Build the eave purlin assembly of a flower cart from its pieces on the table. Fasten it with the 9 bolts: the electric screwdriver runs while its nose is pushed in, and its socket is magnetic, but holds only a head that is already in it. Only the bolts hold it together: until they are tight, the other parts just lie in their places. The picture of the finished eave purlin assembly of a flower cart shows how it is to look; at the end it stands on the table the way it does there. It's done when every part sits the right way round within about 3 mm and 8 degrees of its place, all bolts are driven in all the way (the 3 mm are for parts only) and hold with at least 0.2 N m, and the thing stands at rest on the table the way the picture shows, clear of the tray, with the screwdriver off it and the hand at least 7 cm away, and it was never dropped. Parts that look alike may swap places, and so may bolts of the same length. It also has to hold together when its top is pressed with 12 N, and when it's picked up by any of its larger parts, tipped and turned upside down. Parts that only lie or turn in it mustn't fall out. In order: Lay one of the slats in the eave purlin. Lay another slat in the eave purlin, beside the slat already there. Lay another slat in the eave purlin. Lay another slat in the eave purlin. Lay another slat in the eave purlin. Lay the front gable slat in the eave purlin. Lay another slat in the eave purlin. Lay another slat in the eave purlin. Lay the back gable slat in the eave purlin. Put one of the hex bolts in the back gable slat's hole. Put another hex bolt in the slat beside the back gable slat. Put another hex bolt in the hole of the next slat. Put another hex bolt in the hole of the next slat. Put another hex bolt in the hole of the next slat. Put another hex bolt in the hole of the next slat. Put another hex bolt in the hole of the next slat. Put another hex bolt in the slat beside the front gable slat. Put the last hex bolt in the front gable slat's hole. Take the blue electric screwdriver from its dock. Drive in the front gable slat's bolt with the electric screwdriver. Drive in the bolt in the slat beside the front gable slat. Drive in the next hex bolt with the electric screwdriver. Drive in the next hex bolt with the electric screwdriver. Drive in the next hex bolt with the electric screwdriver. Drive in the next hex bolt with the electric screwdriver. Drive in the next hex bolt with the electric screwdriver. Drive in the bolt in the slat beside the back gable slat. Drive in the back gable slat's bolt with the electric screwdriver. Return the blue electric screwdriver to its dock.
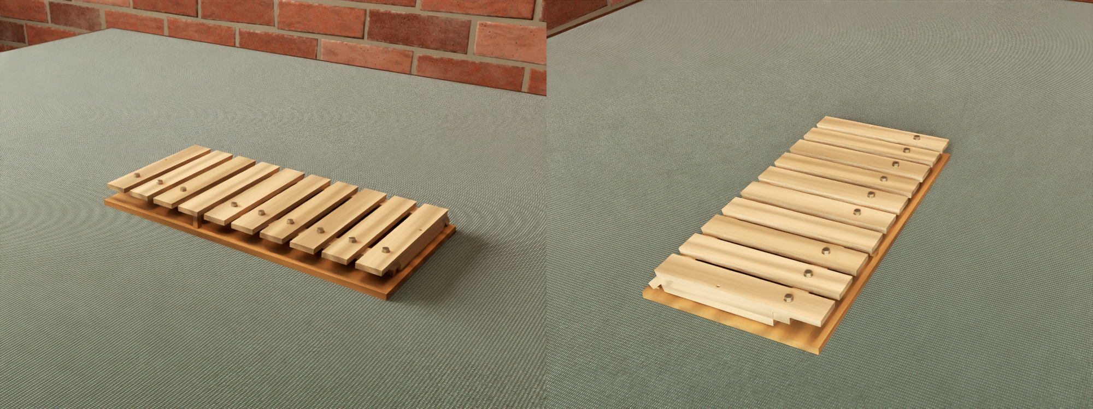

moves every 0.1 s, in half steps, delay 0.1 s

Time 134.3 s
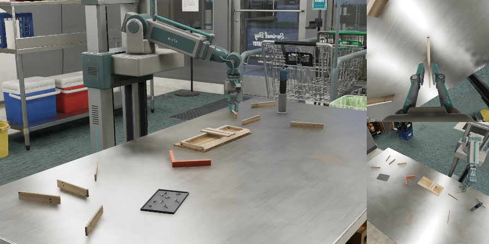C514 R555636840500600500401500484016e532571846

R512506503
R510504503
R507504503
hold
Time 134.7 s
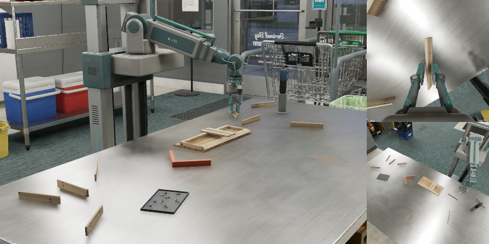C514 R557638841500600500401500484016e534573846

R501504503
R499502502500500500522
hold
hold
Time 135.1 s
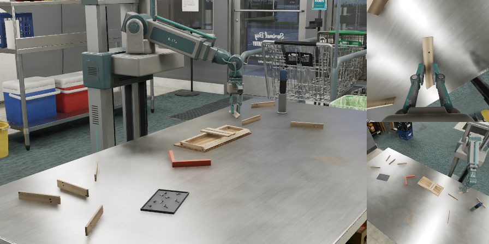C514 R558639841500600500401500484017e535573846

hold
R500502500
R500506500
R500510500
